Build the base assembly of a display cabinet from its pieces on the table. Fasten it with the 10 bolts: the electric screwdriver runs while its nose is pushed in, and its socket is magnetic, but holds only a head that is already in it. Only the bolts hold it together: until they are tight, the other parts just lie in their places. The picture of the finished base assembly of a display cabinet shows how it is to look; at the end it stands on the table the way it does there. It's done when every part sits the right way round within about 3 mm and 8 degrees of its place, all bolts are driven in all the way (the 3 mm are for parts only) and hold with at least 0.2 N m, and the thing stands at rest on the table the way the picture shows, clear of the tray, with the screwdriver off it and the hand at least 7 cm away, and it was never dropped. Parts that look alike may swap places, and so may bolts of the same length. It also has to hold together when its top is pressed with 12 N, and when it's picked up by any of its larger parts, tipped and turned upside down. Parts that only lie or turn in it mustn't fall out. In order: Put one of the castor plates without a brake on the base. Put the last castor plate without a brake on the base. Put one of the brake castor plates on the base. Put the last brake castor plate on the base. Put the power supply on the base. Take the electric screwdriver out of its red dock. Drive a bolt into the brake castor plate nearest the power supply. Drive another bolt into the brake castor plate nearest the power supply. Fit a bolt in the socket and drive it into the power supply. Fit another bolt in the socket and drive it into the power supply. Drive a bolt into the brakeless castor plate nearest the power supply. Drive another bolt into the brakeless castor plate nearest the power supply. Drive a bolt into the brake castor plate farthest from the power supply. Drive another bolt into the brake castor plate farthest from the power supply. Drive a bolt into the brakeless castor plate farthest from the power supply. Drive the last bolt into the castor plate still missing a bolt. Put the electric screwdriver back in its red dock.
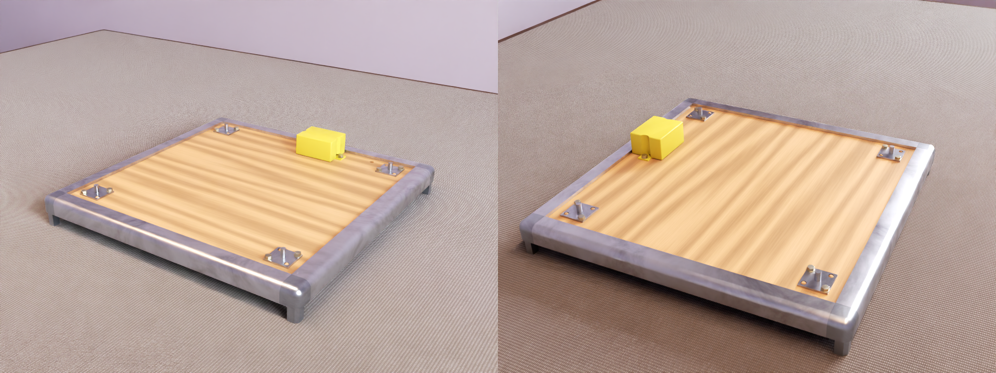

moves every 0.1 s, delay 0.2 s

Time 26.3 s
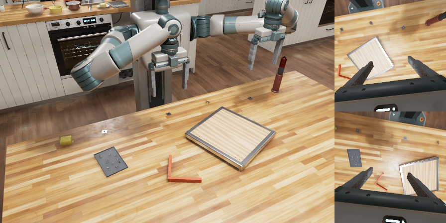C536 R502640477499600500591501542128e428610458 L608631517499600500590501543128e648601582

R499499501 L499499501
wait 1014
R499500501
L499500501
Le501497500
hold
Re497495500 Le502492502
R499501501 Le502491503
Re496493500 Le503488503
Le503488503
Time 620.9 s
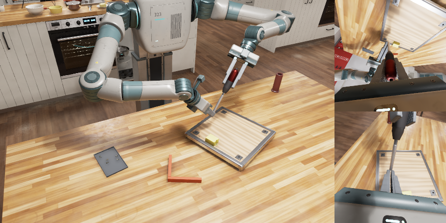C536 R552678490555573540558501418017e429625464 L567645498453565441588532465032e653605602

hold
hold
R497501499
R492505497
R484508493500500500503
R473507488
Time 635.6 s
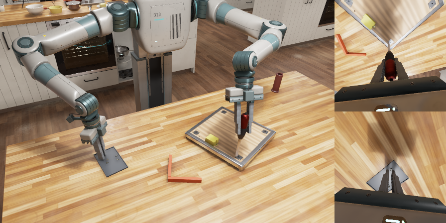C536 R430703446508600497526500597009e361602493 L573662437505593464598501518032e615598533

R501502501
hold
hold
hold
hold
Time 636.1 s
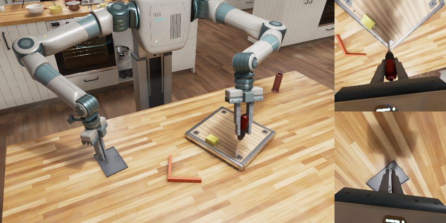C536 R430704446508600497526500597009e361602493 L573663437505593464598501518032e615599533

R500500501500501500497
hold
L500498501
hold
hold
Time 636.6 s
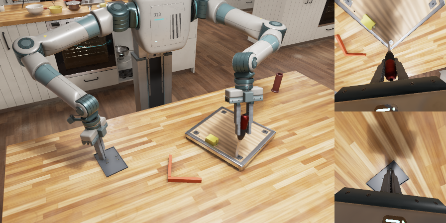C536 R430704446508600497527500596003e361602493 L573663437505593464598501518032e615599533

hold
R500500501500500500497
hold
hold
hold
hold
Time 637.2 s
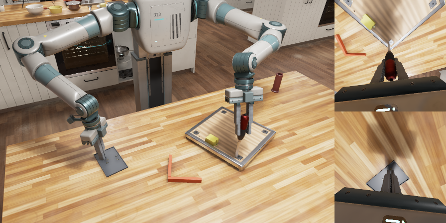C536 R430704446508600498527500596002e361602493 L573663437505593464598501518032e615599533

hold
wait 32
R501499502
R500493501 L500500501
R500486501 L500502501
R501473501499498500500 L500504501
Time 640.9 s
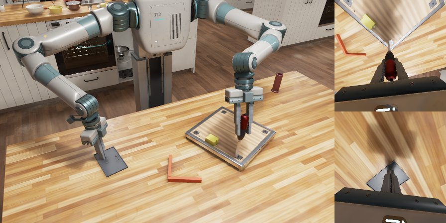C536 R430704446508600498527500596002e361602493 L573663437505593464598501518032e615599533

R506464503499495500500 L501505502
R521465507499483498500
R538473511499470496500 L501505502
R554484514497458494500
R563491515496450492500e524505476
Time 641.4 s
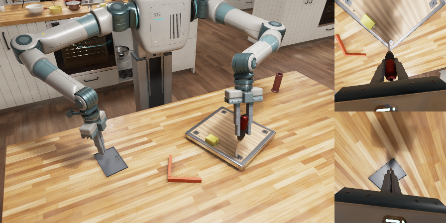C536 R431696446509600497522501598002e360600494 L573663437505593464598501518032e615599533

R568494516494446491500 L501504501
R570495516493445490500
R572495516491445490500
R572495516490445489500 L500504501
R571495516488445489500
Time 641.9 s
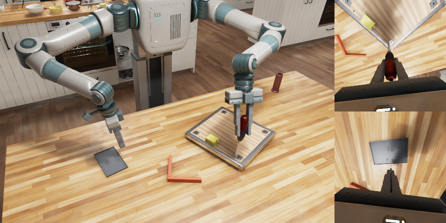C536 R454691452519598501460507591002e368602486 L573664437505593464598501518032e615600533

R570495516487445488500e537510476
R570496517486446488500 L500504502
R570496517485446487500
R570497518483447487500
R570496518482447486500e542511480
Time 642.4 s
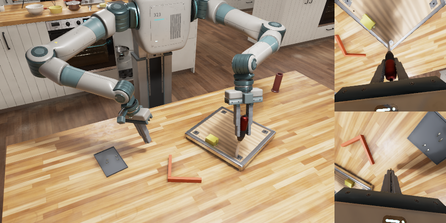C536 R481690457531595505412527538002e382606476 L573664437506593464598501518032e615599533

R570495518480448485500
R570495517479448485500 L500504501
R569496516478449485500
R569497515477450484500e548512484
R569497514476451484500
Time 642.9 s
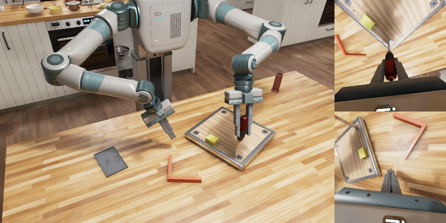C536 R508689464543590510417543465002e398610468 L573664437506593464598501518032e615599533

R569495514474451483500 L501504501
R570493515473452483500
R569494516472453483500
R568495517472456483500e552509494
R564497516473459484500 L501504502
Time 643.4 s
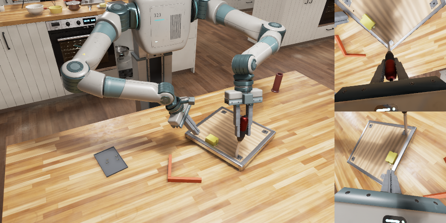C536 R533688468552584514463537415002e417614463 L573665437506593464598501518032e615600533

R554501515478468487500
R542507513485478491500
R531515512491488494500 L500504501
R523519511
R515518509
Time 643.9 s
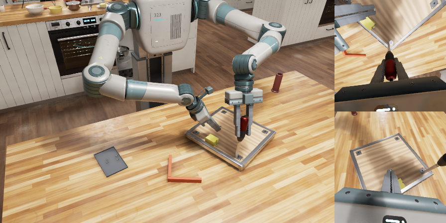C536 R559688475561578518522505403002e435618462 L573665437505593464598502518032e615600533

R509514507
R505510504 L501501501
R503508502 L501499502
R501507501
R500505501
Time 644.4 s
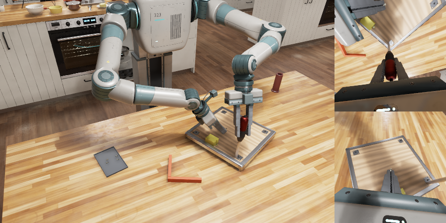C536 R565694478562576518527500404002e441623463 L573665437505593464598501518032e615600533

R500503501
L500501501
L500501501
hold
hold
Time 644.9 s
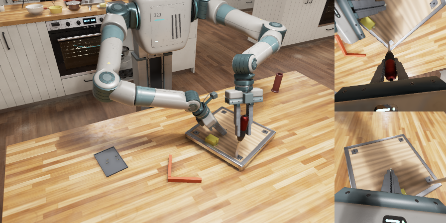C536 R565696478562576518527500404002e441624463 L573664437505593464598502518032e615600533

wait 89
L501500501
L500496501
L500489501
L500478501
L501466503500499500500
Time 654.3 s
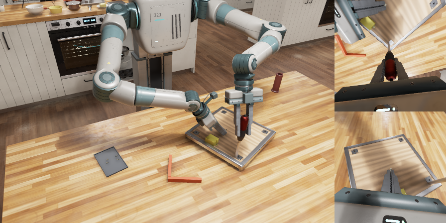C536 R565696478562576518527500404002e441624463 L573664437505593464598502518032e615600533

L504462515499493504500
R500500501 L508466530498485508500
R499495501 L514473546497476513500
R499488500 L518481558497470516500
R496477499 L521486565498466519500
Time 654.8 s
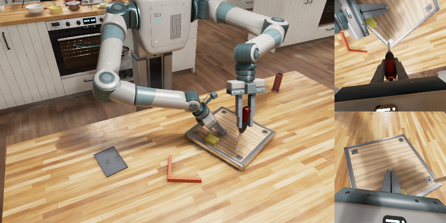C536 R565696477562576518527500404002e441624463 L574654440505593463597504523032e618594535

R494470499500498500500 L520488568498465520500
R491472497500489500500 L520488568499466520500
R491477497501480499500 L520488565499467519500
R495484498502475498500 L520489564499467519500
R500488501502476497500 L522490563500467519500
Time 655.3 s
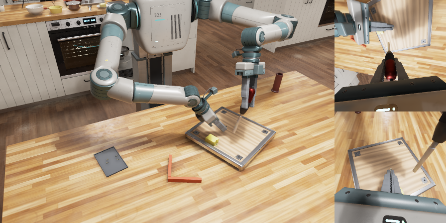C536 R564689477562577519529500404002e439620462 L581648463499592460575527560032e635597554

R504491504502481497500 L518493557500471517500
R507492506501487497500 L513497546501476514500
R508493507500492498500e516500501 L505502530501484510500
R510493507 L499507516501490506500
R508494506 L496508506
